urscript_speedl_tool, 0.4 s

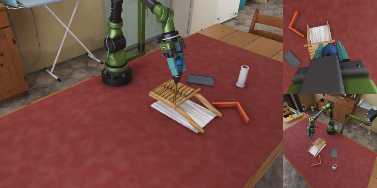R 153 517 896, 28 90 -32, -69 -3 -72, 40. Camera 771, 0 58 82, 100 -1 0

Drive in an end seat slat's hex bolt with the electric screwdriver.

speedl(in_tool([-0.020, -0.004, 0.000, 0.01, -0.01, 0.00]), a=5)
rq_move(254)
